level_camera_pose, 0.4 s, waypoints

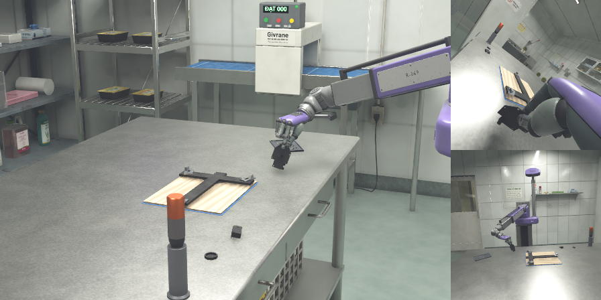R 191 572 1966, -33 90 -29, -67 -44 -59, 0, tips 17 48 122, 16 57 121, 6 38 79, -8 29 64, -17 31 56. Base. Camera 652, 0 28 96, 100 1 0
R548643741467590471433456441000t500500500i500500500m500500500r500500500l500500500 B500500500

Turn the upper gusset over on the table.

R548644742452576457443435450000t499514493i501492498m500499497r500500499l500500501
